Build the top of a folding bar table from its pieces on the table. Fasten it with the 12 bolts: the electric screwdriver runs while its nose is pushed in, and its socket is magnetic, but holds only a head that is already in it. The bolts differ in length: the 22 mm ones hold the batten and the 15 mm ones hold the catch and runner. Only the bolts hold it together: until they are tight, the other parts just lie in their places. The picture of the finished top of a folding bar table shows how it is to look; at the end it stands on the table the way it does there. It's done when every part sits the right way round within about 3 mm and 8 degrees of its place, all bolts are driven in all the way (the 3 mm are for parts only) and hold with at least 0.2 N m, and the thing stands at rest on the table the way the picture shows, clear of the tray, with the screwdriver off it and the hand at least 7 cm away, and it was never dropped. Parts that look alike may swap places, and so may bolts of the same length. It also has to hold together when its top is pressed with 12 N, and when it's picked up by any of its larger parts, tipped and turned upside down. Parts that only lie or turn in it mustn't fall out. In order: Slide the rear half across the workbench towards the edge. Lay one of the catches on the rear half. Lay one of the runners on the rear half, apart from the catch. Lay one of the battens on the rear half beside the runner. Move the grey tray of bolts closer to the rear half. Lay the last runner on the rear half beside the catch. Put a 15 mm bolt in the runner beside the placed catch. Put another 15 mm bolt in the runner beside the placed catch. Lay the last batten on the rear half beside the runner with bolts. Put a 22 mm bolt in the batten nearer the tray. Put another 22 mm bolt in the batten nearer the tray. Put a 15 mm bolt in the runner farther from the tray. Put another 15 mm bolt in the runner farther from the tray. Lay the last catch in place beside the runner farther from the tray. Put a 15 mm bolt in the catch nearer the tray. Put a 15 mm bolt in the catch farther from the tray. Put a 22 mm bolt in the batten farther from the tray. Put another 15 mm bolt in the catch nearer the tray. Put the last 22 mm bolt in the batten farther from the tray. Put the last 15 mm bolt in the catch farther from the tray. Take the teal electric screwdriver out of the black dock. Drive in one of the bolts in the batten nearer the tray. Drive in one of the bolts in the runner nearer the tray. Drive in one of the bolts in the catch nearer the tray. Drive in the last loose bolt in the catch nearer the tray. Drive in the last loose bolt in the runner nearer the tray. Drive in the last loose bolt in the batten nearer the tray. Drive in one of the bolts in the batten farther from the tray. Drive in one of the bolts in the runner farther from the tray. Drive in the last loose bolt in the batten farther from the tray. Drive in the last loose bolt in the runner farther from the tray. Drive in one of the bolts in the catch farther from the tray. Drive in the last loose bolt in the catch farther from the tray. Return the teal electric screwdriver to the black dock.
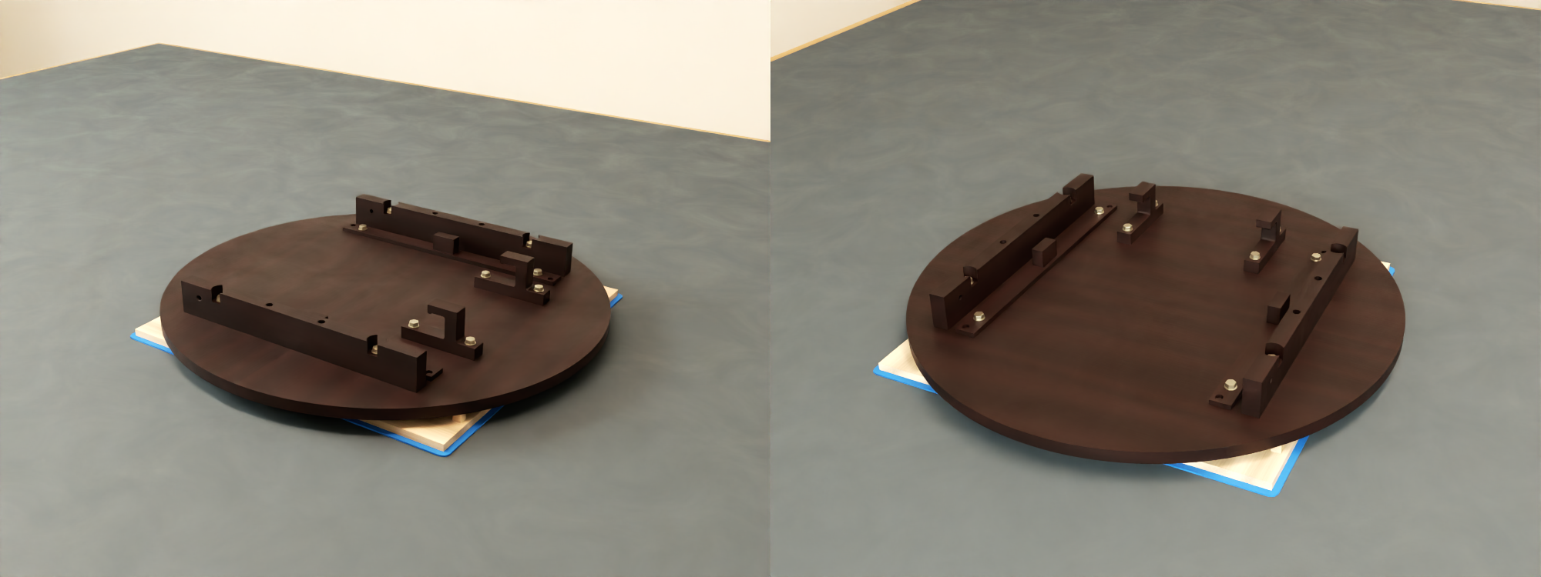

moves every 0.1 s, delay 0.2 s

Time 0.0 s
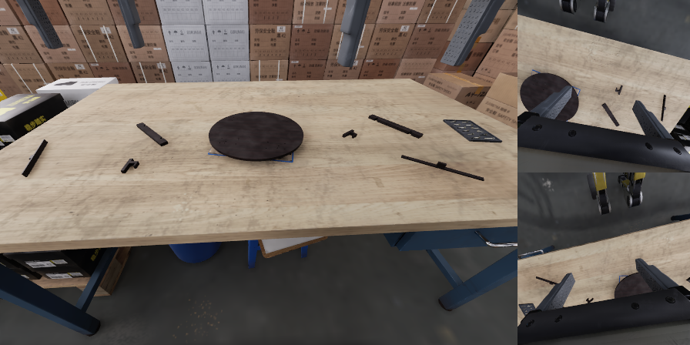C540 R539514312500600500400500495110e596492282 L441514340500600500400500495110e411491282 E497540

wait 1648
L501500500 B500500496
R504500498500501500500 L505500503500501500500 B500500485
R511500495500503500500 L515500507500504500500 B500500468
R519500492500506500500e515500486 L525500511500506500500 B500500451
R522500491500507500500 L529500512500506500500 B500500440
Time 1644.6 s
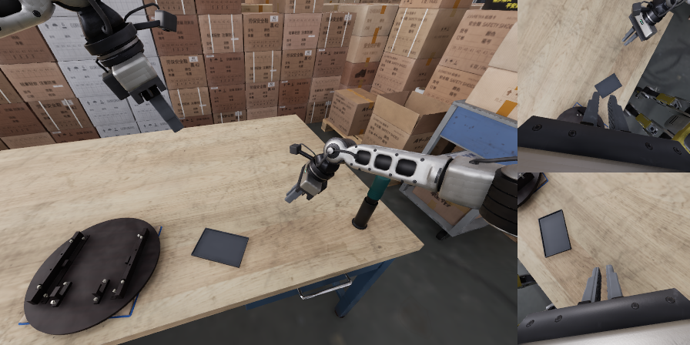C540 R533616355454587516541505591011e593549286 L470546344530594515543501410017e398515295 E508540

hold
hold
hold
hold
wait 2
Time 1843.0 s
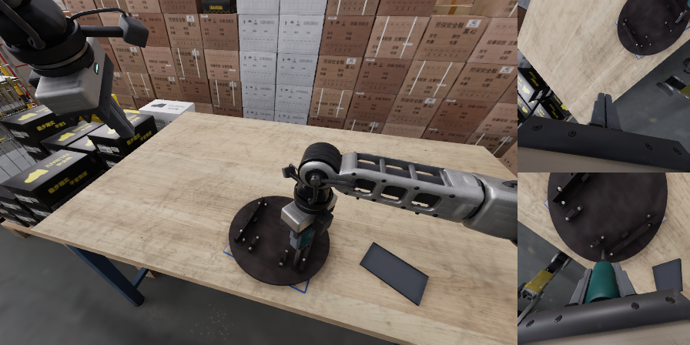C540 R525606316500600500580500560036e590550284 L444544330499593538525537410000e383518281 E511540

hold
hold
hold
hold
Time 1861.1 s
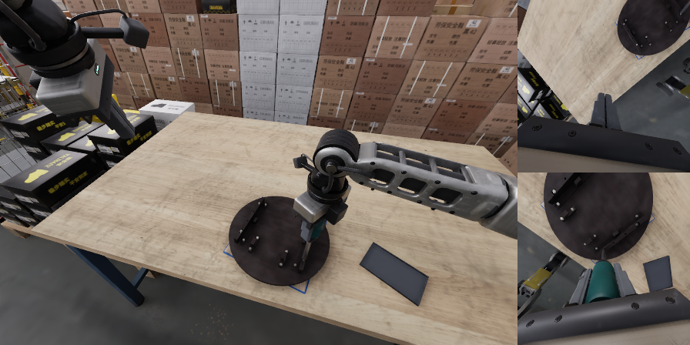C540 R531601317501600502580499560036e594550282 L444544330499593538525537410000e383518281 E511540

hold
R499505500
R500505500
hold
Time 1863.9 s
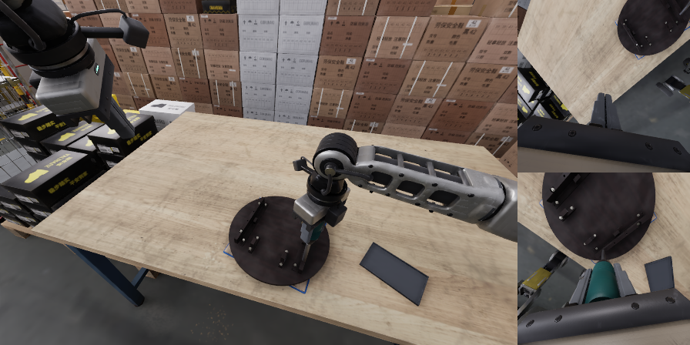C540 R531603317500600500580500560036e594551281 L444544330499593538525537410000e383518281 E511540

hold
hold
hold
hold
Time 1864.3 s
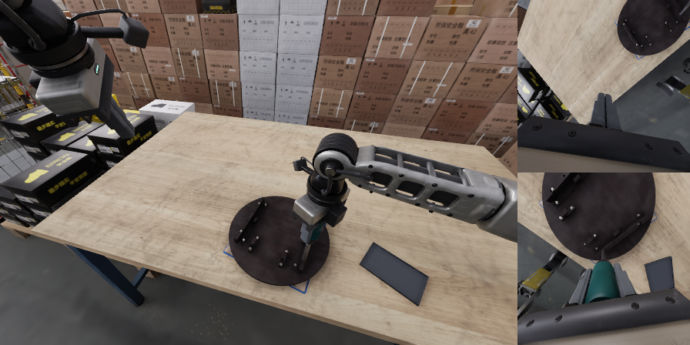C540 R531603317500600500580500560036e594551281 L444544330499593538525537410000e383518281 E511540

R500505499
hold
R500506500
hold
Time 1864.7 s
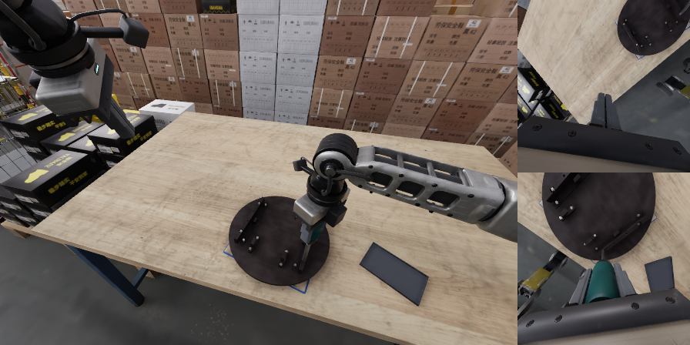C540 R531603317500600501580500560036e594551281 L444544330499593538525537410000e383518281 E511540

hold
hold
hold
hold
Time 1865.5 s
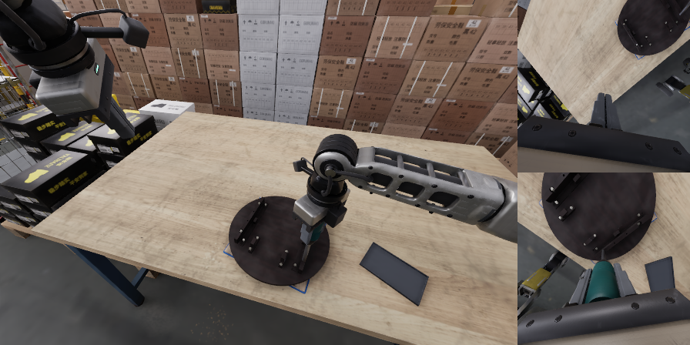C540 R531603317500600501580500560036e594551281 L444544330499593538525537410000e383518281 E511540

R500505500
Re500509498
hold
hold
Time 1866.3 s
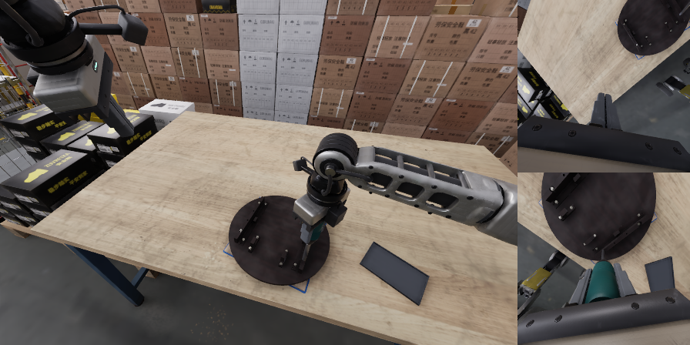C540 R531603317500600501580500560036e594552281 L444543330499593538525537410000e383518282 E511540

hold
hold
hold
hold
hold
R500506500
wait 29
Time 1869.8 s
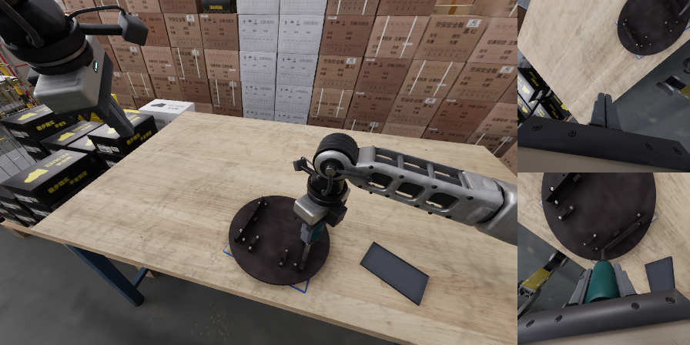C540 R531603317500600501580500560036e594552281 L444543330499593538525537410000e383518282 E511540

hold
hold
hold
hold
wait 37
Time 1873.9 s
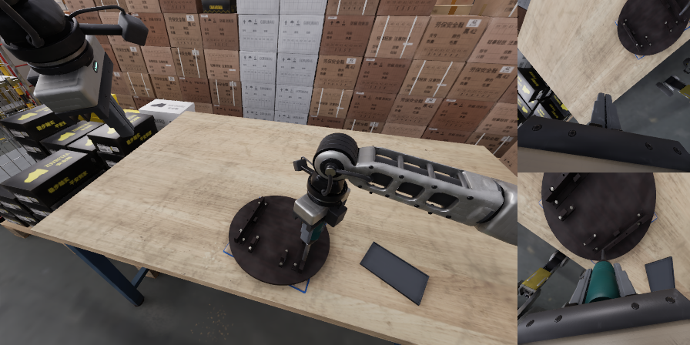C540 R531603317500600501580500560036e594552281 L444543330499593538525537410000e383518282 E511540

hold
hold
hold
hold
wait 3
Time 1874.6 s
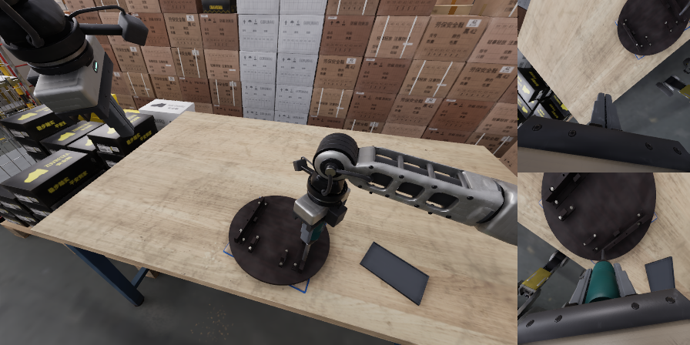C540 R531603317500600501580500560036e594552281 L444543330499593538525537410000e383518282 E511540

hold
hold
hold
hold
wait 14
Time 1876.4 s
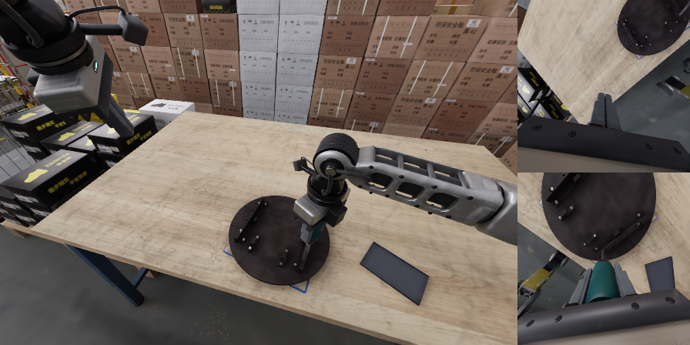C540 R531603317500600501580500560036e594552281 L444543330499593538525537410000e383518282 E511540

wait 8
R500504500
R500502499
R499496499
R499490499
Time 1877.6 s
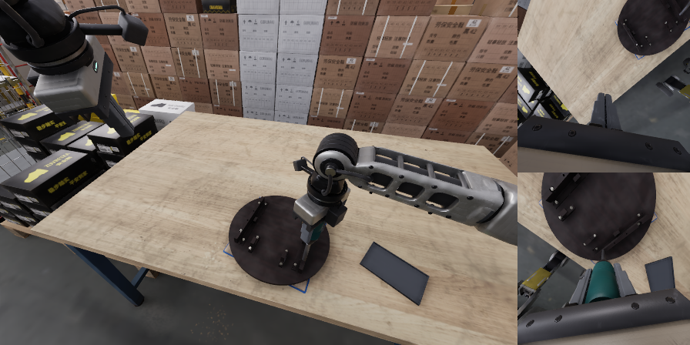C540 R531602317500600501580500560036e594552281 L444543330499593538525537410000e383518281 E511540

R500485499
R500478498
R502476497
R502474497
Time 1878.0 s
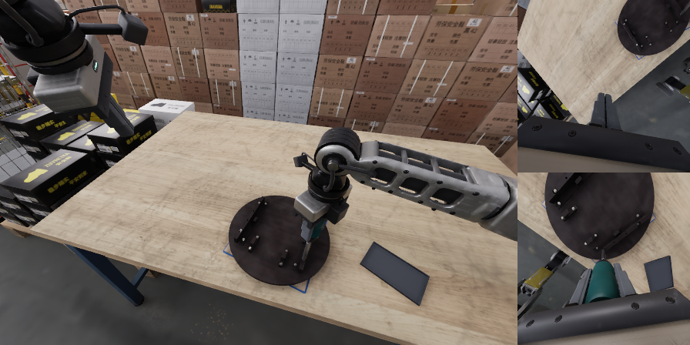C540 R531598317499600501580500560036e594549281 L444543330499593538525537410000e383518281 E511540

R502477494
R502481491
R502489491
R502495494
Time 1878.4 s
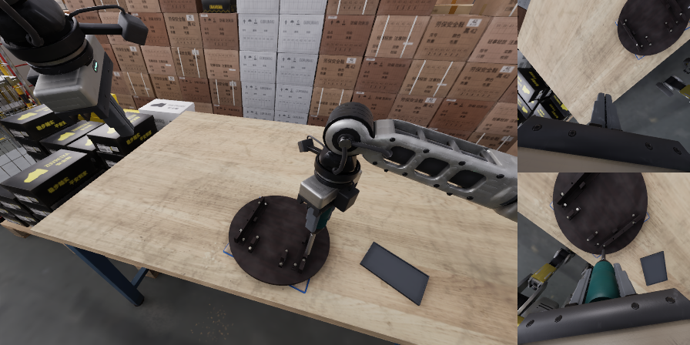C540 R532588314499600501580500560036e596545281 L444543330499593538525537410000e383518281 E511540

hold
hold
hold
hold
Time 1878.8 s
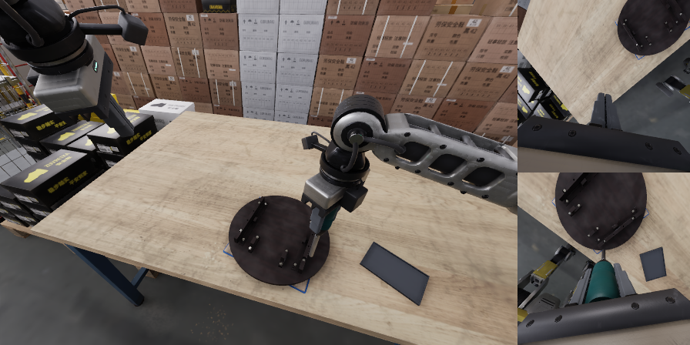C540 R532586312499600501580500560036e597544281 L444543330499593538525537410000e383518281 E511540

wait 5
B500500502
R496499501500499500500 L496500498500499500500 B500500513
R490499503500497500500 L488500494500497500500 B500500530
R482499505500495500500 L479500489500495499500 B500500546
R478499506500494499500 L475500486500494499500 B500500557
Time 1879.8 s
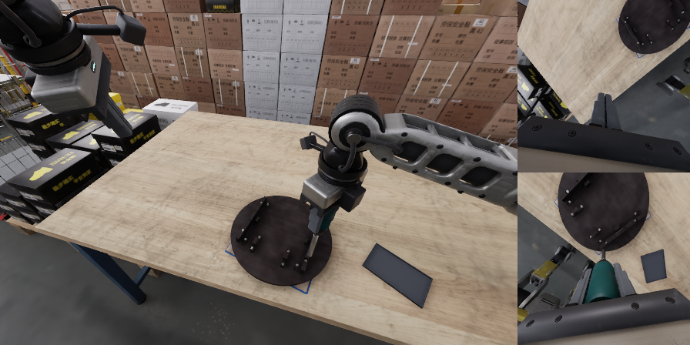C540 R530586313499600500578501562036e595544282 L442543329498593537527537411000e382519279 E511540

R480499505500494499500 L478500487500494500500 B500500562
R488499503500496500500 L487500492500496501500 B500500559
R497499501 L497500498 B500500550
R507499499501502501500 L508499504500502500500 B500500535
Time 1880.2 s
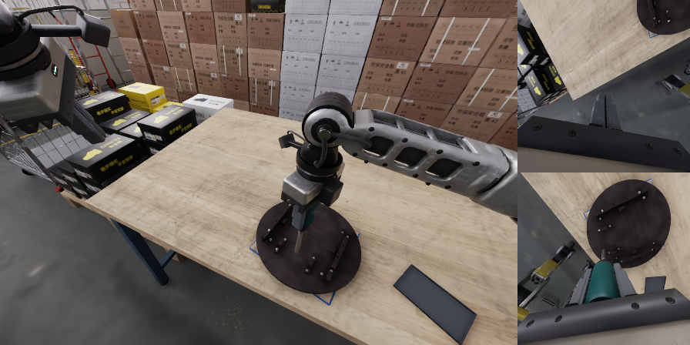C540 R523586315500600500573500568036e588544286 L434543324496593537534537413000e378523273 E511540

R516499496501505501500 L518500510500505500500 B500500517
R522499494500507500500 L525500513500506500500
R522499494499506500500 L524500513500506500500e511487517
R514499495499504500500 L516500509500504500500
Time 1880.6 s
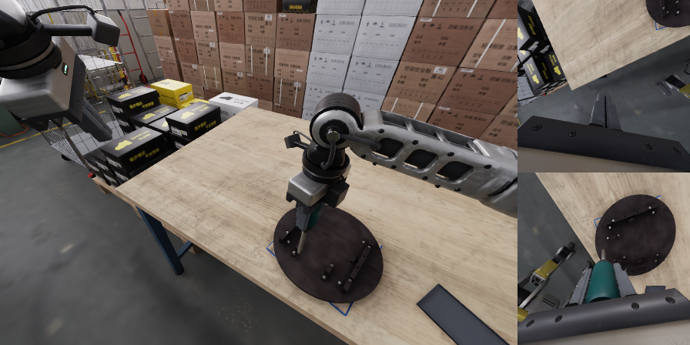C540 R528586314499600501577500563036e593544283 L440543328498593538529537411000e381520278 E511540

R506499497500502500500 L507500504500502500500
hold
hold
hold
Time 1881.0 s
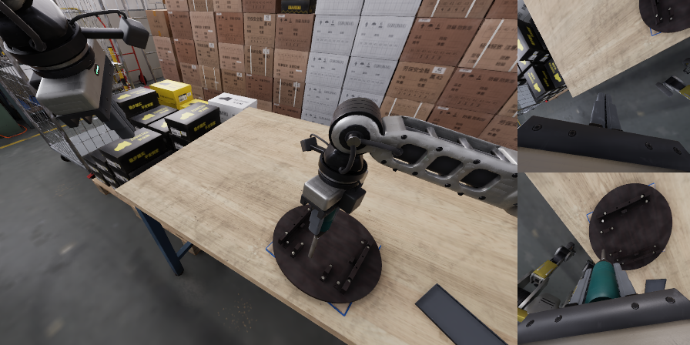C540 R532587312499600500580501560036e597545281 L444544330499593537525536410000e383518281 E511540

hold
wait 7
R500504500 L500505500
R500511500e500512500 L500512500e500512500
R500517500e500519500 L500518500e501519501
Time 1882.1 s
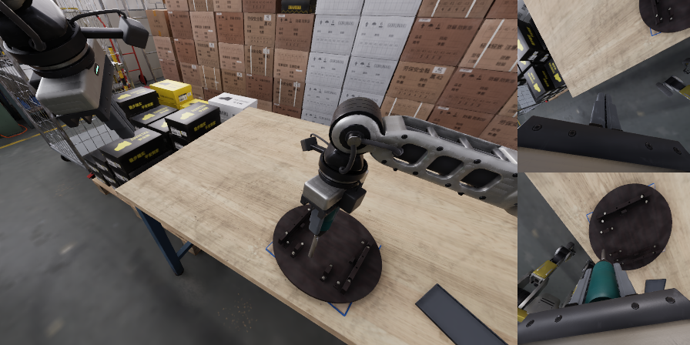C540 R532587312499600500580500561036e596545281 L444545330499593537525536410000e383519281 E511540

R500517500 L500517500e501519500
R500510500 L500510500
hold
hold
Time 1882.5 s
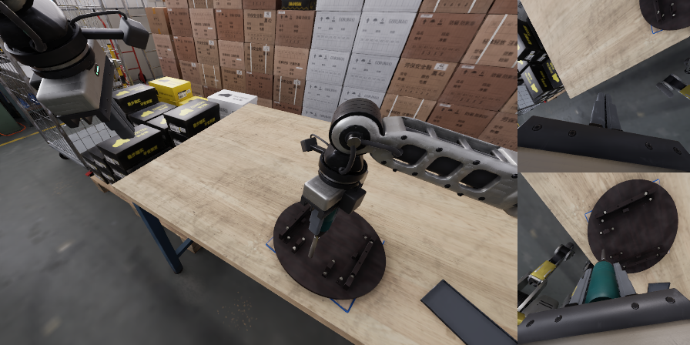C540 R532587312499600500580501560036e596545281 L444544330499593537525536410000e383518281 E511540

hold
L500501500
hold
hold
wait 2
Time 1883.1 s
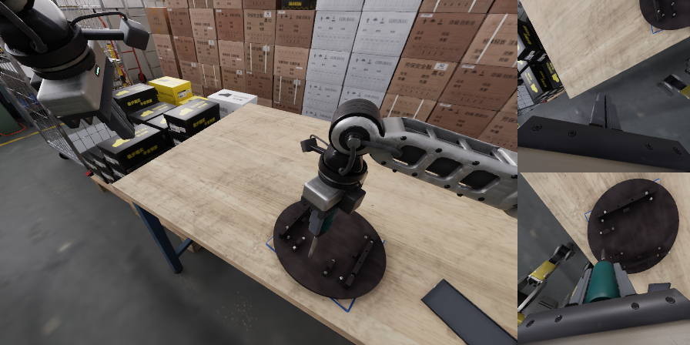C540 R532587312499600500580500560036e596545281 L444544330499593537525536410000e383518281 E511540

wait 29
R500498501 L501499500
R501496503 L503498500
R502494507 L508498501500500499500
R504493515 L517500503500500497500
R506494525 L526505505499501495500
R508496534 L535513506499501493500
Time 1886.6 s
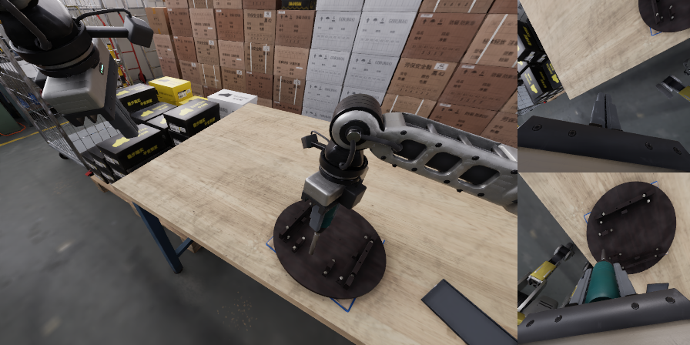C540 R533585316499600500580500561036e596544282 L448544331501593537526536410000e385517283 E511540

R508498539 L542518507499501491500
R510498541 L547521508499502490500
R511499542 L549522509499502490500
R511499543 L549524508499502490500
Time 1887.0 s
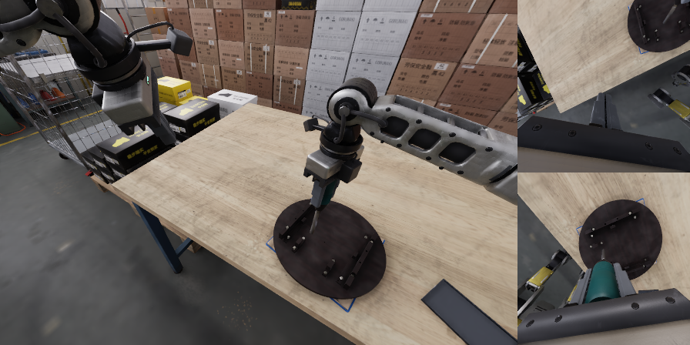C540 R537585332499600500580501560036e591542285 L465551334513593535528531409000e392517292 E511540

R510500542 L548525508499501490500
R510502539 L547526508499501489500
R509504533 L547526508499502489500e523510519
R506506526 L546526508498502490500
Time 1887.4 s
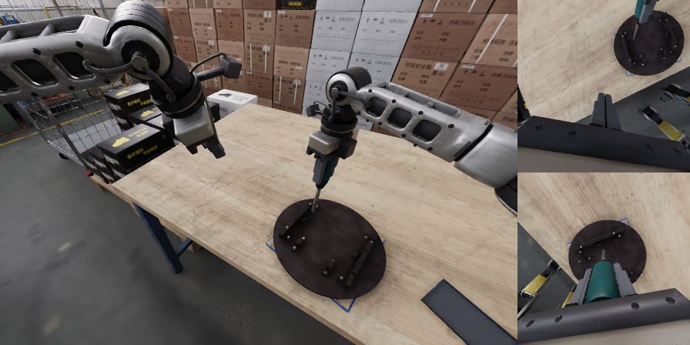C540 R542585349499600499580501560036e582539290 L487562337527590533530524408000e402520302 E511540

R504506519 L545528508498502490500
R501506511 L542531508499502490500
R499504505 L539534508499501489500
L538535507499501489500
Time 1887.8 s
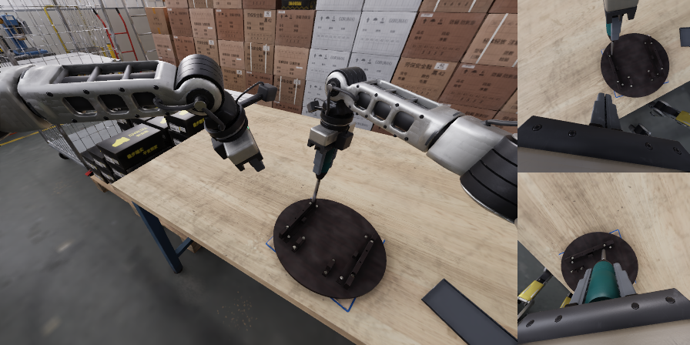C540 R544588358499600500580501560036e574538292 L506574340541587529531517406000e413526309 E511540

L536537506498502490500
L531540506498502490500e518526506
L524544505498502490500
L518546504499502490500
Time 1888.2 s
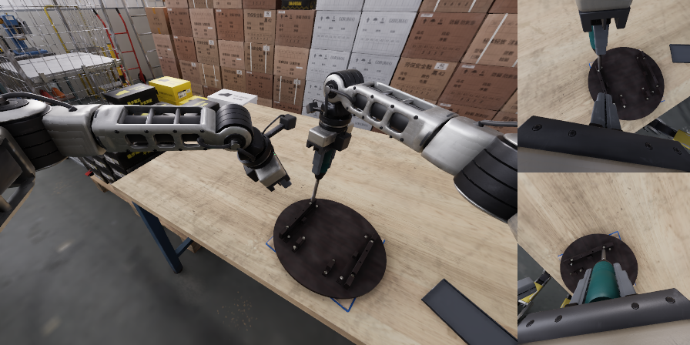C540 R544588359499600500580500561036e573538292 L521590342554580525530509405000e422537313 E511540

L512545502499501491500
R500499500 L507542501499501492500
L504537500499501494500
L502530499499501496500
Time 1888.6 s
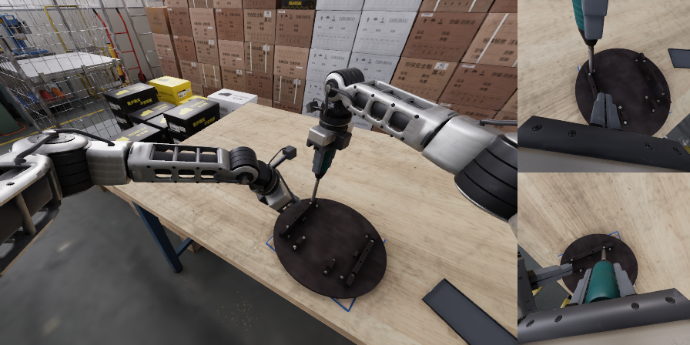C540 R544588359499600500580500560036e573538292 L528609343565573521529502404000e425551312 E511540

L501522499
L500514500500500499500e502505498
L499509500
hold
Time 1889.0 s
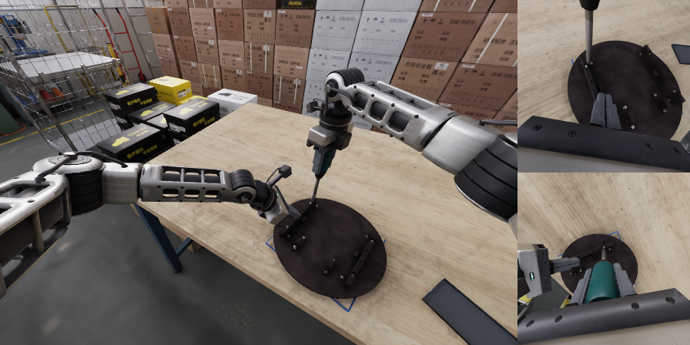C540 R544588359499600500580500560036e573538292 L528619343568571520528500404000e426557311 E511540

hold
hold
hold
hold
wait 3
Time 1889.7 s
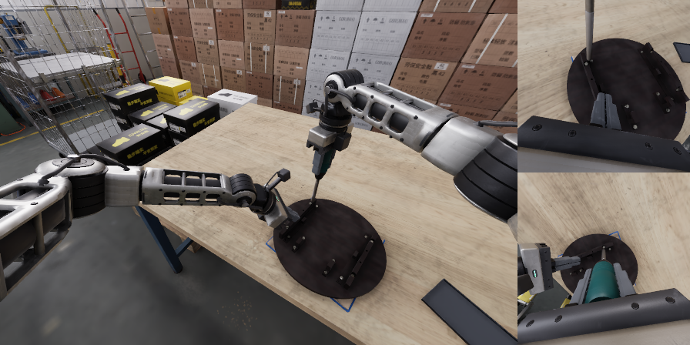C540 R544588359499600500580500560036e573538292 L528620343568571520528500404000e426557310 E511540

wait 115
L500501500
L499504500
L499506500
L499507500
L500506500
L500505500
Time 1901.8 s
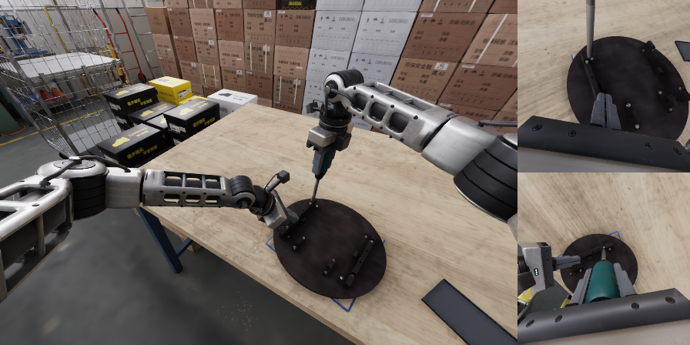C540 R544588359499600500580500560036e573538292 L528623343568571520528500404000e427558310 E511540

L500504500
hold
L499505500
hold
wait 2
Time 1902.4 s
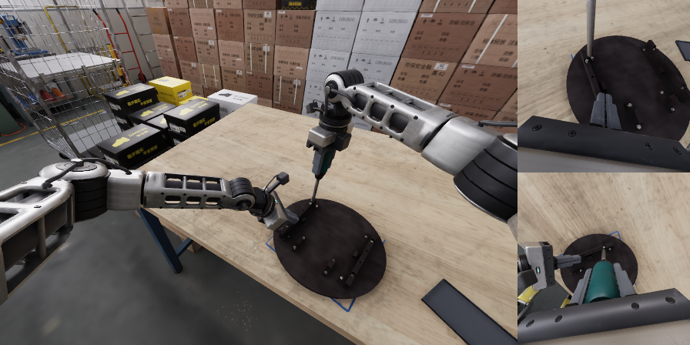C540 R544588359499600500580500560036e573538293 L528623343568570520528500404001e427559310 E511540

hold
hold
hold
hold
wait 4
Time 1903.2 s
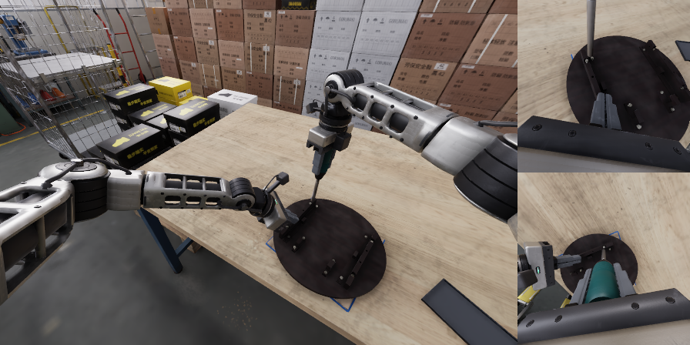C540 R544588359499600500580500560036e573538293 L528623343568570520528500404001e427559310 E511540

hold
hold
hold
hold
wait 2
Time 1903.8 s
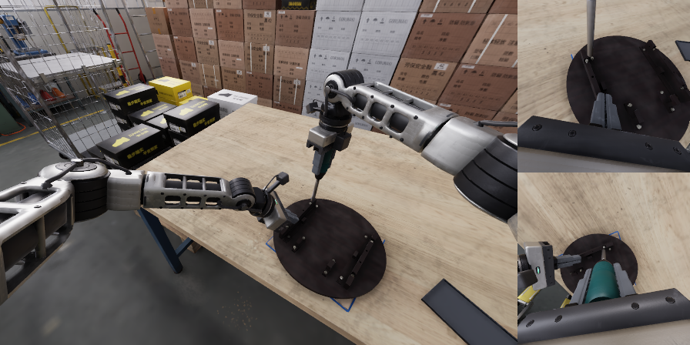C540 R544588359499600500580500560036e573538293 L528623343568570520528500404001e427559310 E511540

hold
hold
hold
hold
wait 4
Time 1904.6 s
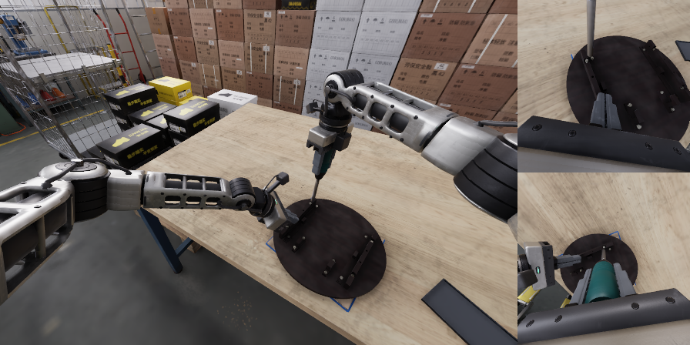C540 R544588359499600500580500560036e573538293 L528623343568570520528500404001e427559310 E511540

hold
hold
hold
hold
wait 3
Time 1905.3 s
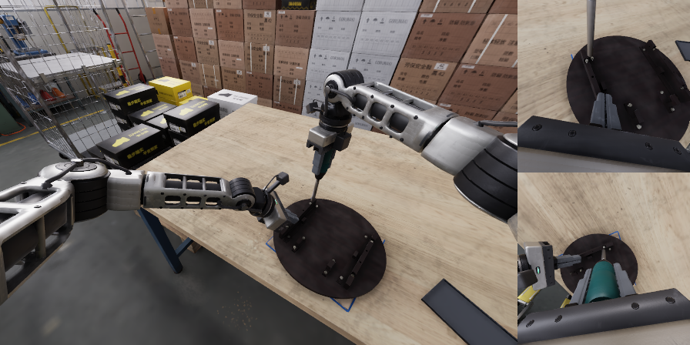C540 R544588359499600500580500560036e573538293 L528623343568570520528500404001e427559310 E511540

hold
hold
hold
hold
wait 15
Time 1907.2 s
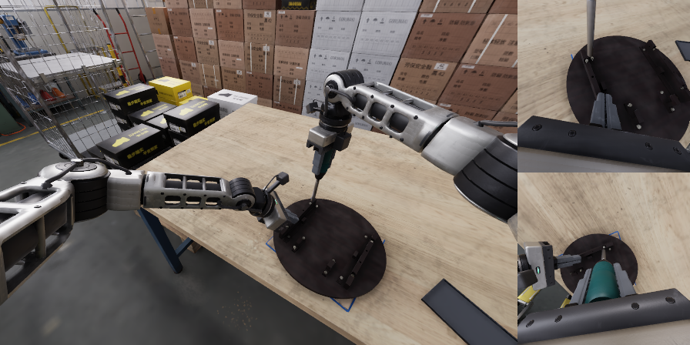C540 R544588359499600500580500560036e573538293 L528623343568570520528500404001e427559310 E511540

hold
hold
hold
hold
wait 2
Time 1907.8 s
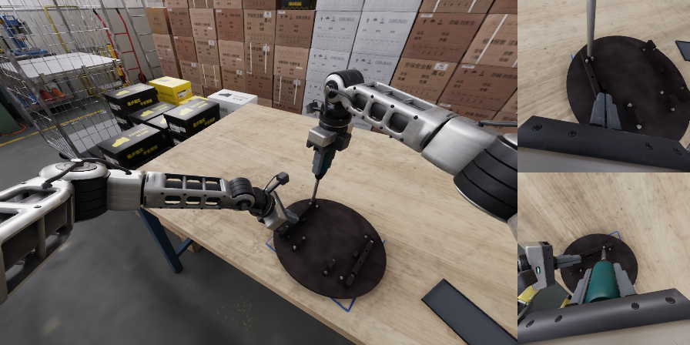C540 R544588359499600500580500560036e573538293 L528623343568570520528500404001e427559310 E511540

hold
hold
hold
hold
hold
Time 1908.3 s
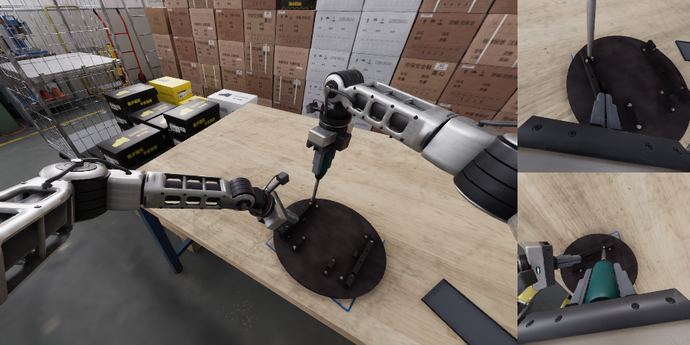C540 R544588359499600500580500560036e573538293 L528623343568570520528500404001e427559310 E511540

hold
hold
hold
hold
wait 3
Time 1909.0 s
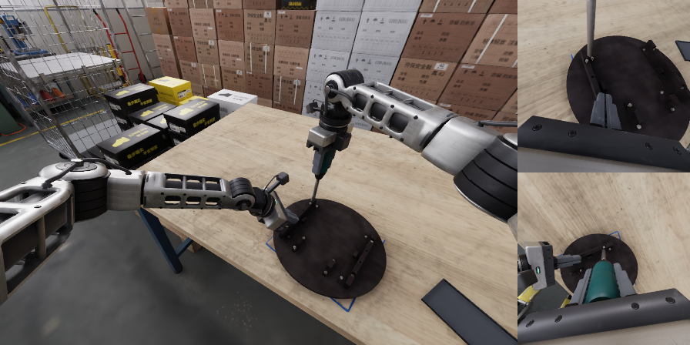C540 R544588359499600500580500560036e573538293 L528623343568570520528500404001e427559310 E511540

hold
hold
hold
hold
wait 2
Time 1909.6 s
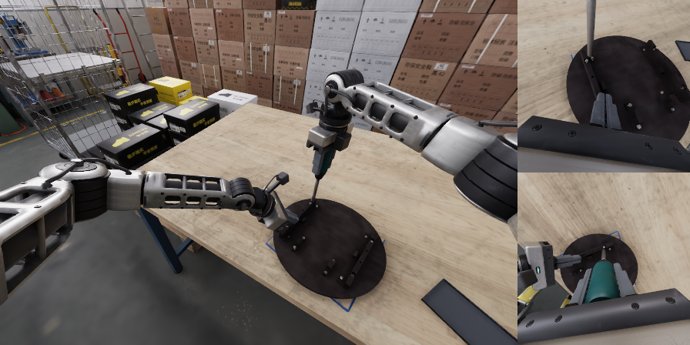C540 R544588359499600500580500560036e573538293 L528623343568570520528500404001e427559310 E511540

hold
hold
hold
hold
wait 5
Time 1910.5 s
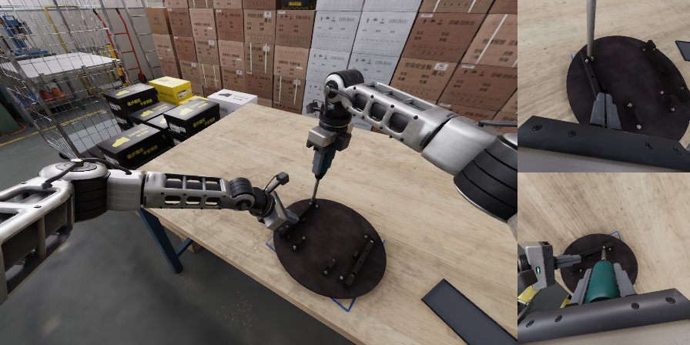C540 R544588359499600500580500560036e573538293 L528623343568570520528500404001e427559310 E511540

hold
hold
hold
hold
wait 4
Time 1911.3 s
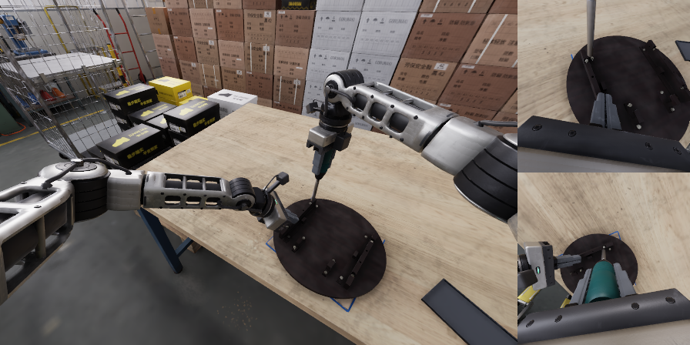C540 R544588359499600500580500560036e573538293 L528623343568570520528500404001e427559310 E511540

hold
hold
hold
hold
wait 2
